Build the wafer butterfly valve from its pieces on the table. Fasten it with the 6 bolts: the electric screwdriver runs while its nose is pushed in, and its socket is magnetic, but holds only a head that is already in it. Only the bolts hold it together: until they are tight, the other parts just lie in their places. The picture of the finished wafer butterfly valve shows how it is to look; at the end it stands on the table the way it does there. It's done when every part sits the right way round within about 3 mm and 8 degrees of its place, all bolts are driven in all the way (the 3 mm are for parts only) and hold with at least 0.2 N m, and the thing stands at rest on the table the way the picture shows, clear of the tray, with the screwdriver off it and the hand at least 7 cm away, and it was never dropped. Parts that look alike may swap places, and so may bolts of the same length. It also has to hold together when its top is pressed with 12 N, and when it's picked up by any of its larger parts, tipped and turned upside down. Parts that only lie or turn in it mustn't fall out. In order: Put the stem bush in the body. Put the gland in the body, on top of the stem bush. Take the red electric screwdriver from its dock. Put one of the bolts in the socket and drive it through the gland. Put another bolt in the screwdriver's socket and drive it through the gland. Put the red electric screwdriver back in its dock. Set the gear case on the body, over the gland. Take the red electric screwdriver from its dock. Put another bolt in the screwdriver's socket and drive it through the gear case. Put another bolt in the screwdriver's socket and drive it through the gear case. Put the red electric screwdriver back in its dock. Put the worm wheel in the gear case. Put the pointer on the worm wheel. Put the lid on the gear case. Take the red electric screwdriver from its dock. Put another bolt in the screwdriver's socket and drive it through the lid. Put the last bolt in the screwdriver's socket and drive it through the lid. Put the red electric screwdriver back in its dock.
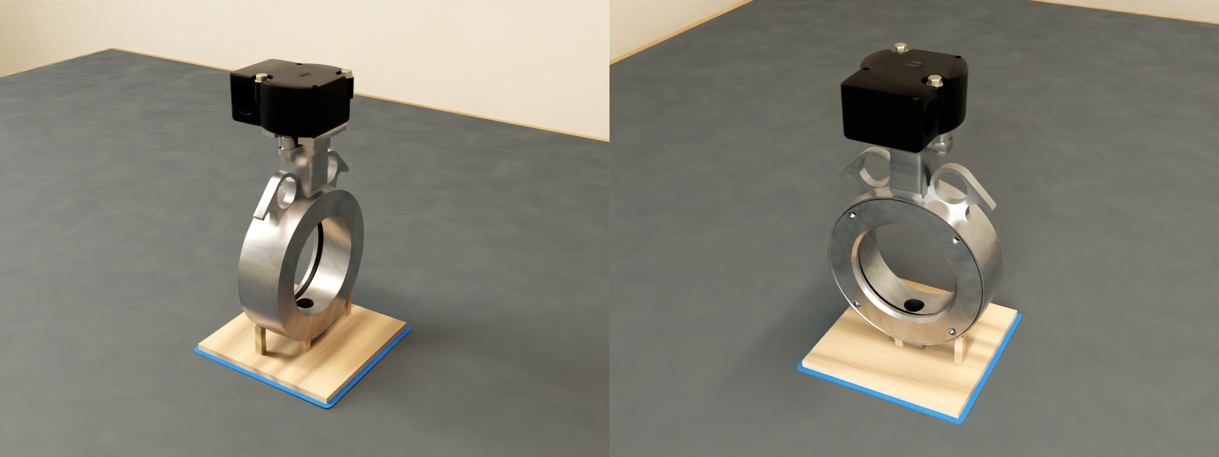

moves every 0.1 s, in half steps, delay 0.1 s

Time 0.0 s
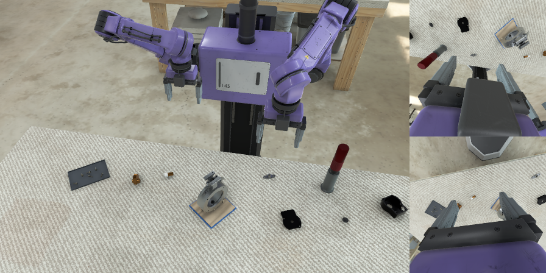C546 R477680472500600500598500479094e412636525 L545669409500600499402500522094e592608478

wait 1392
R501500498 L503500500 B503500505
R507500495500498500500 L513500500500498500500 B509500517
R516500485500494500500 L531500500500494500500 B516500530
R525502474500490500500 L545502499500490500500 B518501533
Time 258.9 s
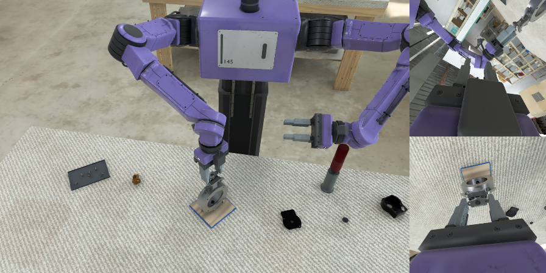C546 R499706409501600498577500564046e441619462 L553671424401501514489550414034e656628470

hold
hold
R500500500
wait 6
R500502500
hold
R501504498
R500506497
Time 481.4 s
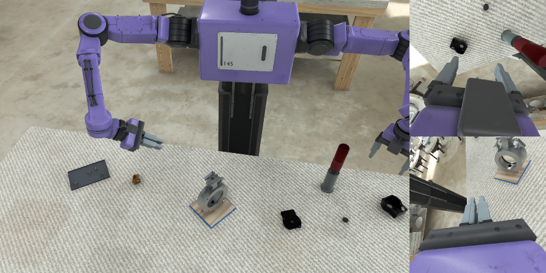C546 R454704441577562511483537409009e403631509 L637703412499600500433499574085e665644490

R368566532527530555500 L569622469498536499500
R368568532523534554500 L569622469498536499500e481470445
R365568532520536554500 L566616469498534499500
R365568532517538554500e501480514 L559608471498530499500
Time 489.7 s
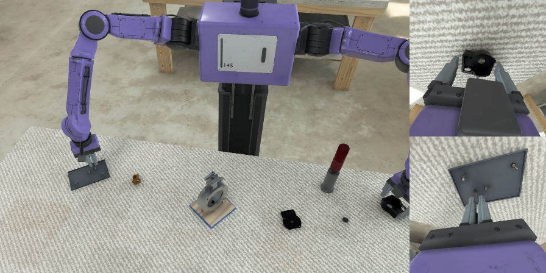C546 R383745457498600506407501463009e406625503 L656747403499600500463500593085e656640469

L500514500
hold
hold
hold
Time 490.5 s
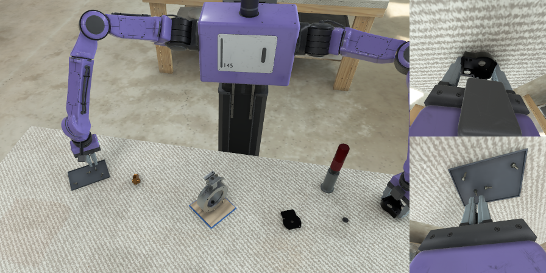C546 R383745457499600506407501463009e406625503 L656749403499600500463500593068e656641467

L500500500500500500490
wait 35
L500498500
L500492500
L500480500
L498462499
L491446498
L475434495500498500500
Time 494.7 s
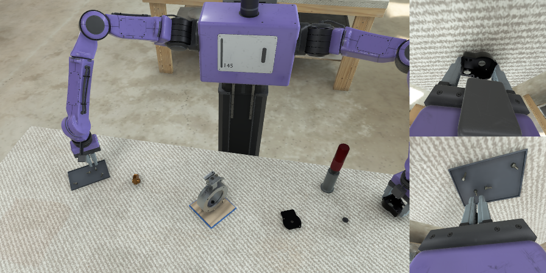C546 R383745457499600506407501463009e406625503 L656746403499600500463500593068e656640468

L452432488
L425440483501496498500
L400448478501494498500
L383456474500492500500e469466463
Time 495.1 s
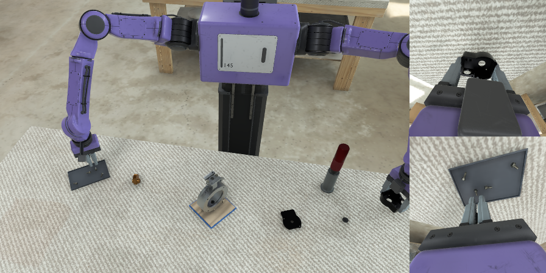C546 R383745457498600506407501463009e406625503 L649737401500600500462500592068e657637471

L372460472500492500500
L366462469502492501500
L363462470502492501500
L360462470502492501500e439464442
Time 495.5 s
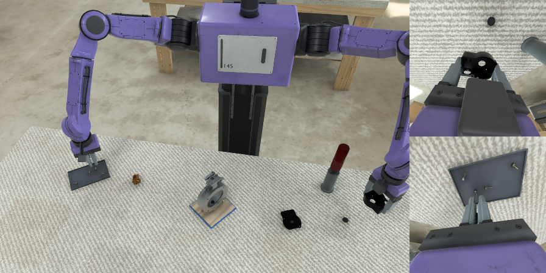C546 R383745457499600506407501463009e406625503 L630731397500600500458500591068e652631464

L360462470499492502500
L360460467499492502500
L361462468499494502500
L363464467500492500500
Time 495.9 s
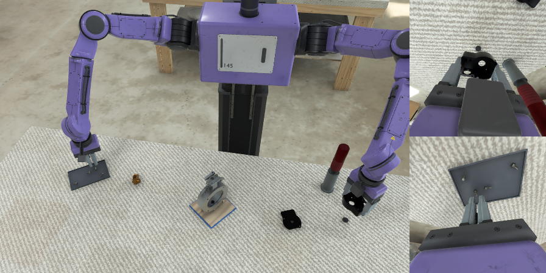C546 R383745457498600506407501463009e406625503 L607725391500600500453500588068e639624453

L361464465e415482448
L361464465500492500500
L360462473499492502500
L361460484499492502500
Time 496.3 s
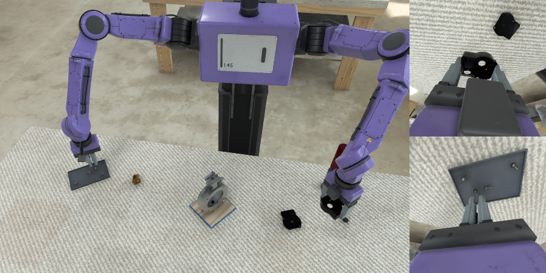C546 R383745457498600506407501463009e406625503 L589720387500600501451499587068e629622447

L362458498499492502500
L363458512499492502500e421478482
L363460522499492502500
L362462535500492500500
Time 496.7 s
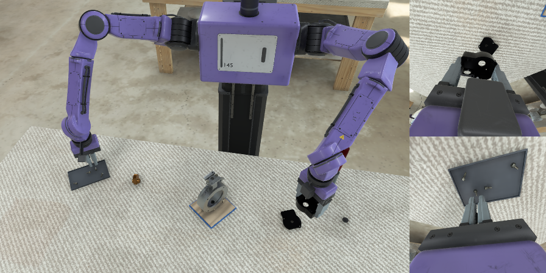C546 R383745457498600506407501463009e406625503 L569714386500600500447500585068e616619443

L363462541500492500500
L364462545500492500500e418476498
L363462546
L368462547502494501500
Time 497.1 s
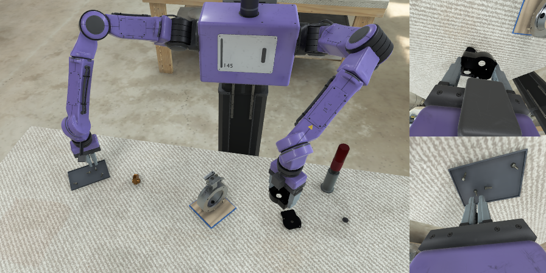C546 R383745457499600506407501463009e406625503 L549708391500600500443500582068e604615442

L369462546502492501500
L372460545502492501500
L372460545500492500500e415490514
L370462547499492502500
